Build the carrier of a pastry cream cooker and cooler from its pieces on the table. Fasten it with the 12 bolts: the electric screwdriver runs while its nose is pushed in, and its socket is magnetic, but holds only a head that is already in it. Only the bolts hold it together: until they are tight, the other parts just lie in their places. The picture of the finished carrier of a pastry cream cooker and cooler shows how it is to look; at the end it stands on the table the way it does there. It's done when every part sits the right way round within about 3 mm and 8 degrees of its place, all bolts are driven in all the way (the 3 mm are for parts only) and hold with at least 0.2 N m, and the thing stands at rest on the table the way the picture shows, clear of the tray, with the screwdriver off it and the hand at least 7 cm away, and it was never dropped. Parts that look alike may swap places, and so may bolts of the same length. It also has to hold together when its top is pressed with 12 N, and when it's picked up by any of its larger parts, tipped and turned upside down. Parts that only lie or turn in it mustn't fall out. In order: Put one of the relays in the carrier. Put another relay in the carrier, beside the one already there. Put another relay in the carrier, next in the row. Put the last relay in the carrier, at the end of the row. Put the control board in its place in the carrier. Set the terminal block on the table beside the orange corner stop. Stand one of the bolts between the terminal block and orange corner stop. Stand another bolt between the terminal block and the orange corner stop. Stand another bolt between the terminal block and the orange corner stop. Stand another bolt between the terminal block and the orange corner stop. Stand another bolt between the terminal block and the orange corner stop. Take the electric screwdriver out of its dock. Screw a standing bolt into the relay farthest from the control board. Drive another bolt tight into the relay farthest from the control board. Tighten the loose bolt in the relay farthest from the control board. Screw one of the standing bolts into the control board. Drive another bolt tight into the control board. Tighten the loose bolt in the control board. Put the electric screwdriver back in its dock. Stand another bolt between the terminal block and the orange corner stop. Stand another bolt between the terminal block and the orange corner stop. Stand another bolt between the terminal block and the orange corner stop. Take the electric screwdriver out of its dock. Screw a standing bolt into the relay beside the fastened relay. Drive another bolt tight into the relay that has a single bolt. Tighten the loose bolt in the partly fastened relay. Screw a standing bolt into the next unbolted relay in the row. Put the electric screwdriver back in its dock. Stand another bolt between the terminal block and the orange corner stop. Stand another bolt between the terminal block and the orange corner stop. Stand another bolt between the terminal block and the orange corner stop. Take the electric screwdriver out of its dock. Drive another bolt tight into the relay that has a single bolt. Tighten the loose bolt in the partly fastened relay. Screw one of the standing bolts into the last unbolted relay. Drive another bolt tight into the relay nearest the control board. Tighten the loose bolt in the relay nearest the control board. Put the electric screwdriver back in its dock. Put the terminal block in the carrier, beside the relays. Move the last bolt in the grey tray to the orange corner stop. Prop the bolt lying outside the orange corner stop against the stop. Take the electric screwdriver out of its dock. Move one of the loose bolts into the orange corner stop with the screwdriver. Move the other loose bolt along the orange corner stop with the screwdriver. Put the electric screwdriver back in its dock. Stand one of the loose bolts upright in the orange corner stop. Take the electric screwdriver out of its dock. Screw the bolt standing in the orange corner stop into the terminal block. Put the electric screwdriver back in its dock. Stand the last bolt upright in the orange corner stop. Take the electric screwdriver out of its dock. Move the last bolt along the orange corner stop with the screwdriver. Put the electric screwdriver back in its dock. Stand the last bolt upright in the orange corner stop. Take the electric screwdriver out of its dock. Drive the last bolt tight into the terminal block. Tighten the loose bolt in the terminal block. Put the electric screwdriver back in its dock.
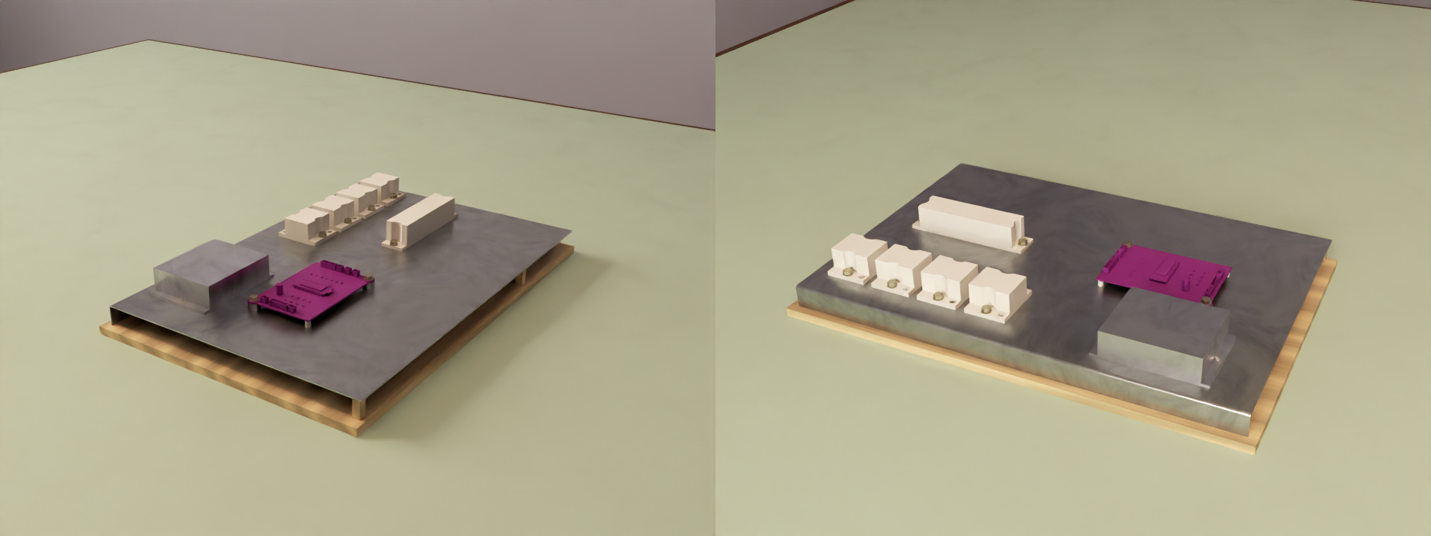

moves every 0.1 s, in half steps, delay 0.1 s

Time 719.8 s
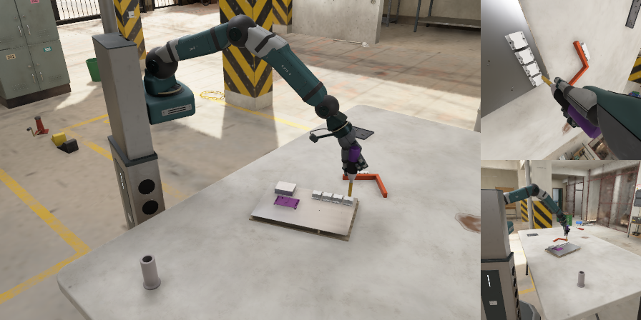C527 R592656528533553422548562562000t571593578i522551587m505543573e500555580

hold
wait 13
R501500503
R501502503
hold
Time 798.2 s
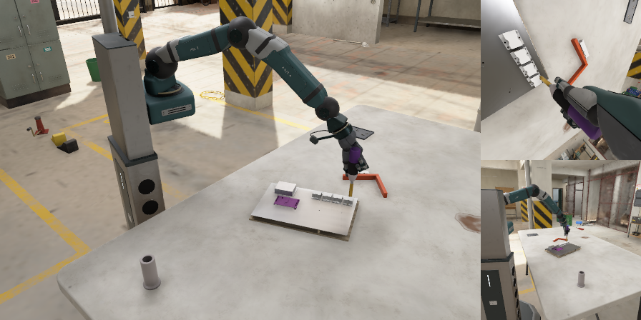C527 R593658528531554422552560561000t571593578i522548585m505541573e501556580

R500474500
R500472500
R500478500
hold
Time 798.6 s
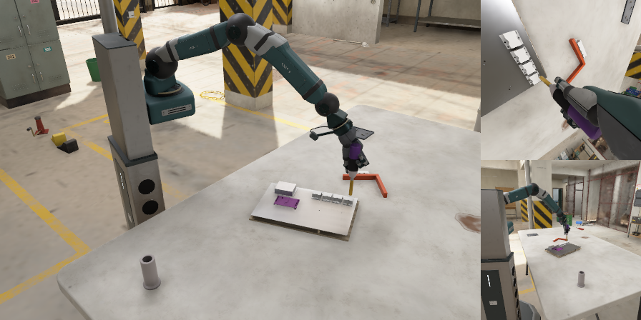C527 R593654527532553421552560561000t571593577i522548585m505541573e500554580

R501494503
hold
hold
hold
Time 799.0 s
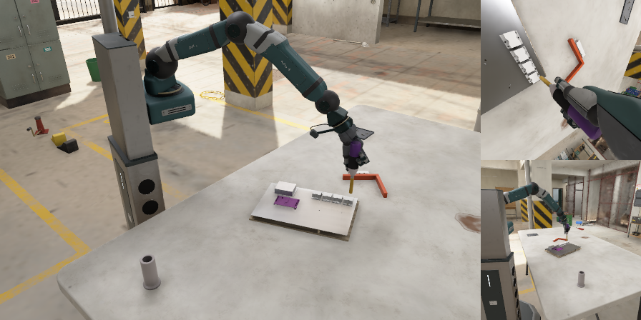C527 R593652527532553421552560561000t571593577i522548585m505541573e499553580

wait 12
R503504514500498500500
R505512526500496500500
R504518524
R503520514
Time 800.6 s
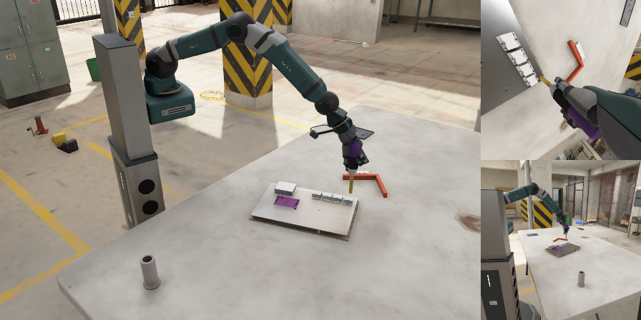C527 R593655531533553422551560562000t571593577i522548585m505541573e500553581

R503512507
R501504506502500501500
hold
hold
